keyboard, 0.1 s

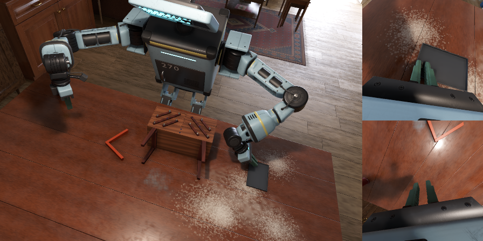R -406 783 791, 0 100 0, 51 1 -86, 18. L 453 1001 697, 69 71 -12, -17 -1 -99, 10. Base. Camera 1019, 7 73 69, 100 -9 0

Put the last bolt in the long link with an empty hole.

L> x10
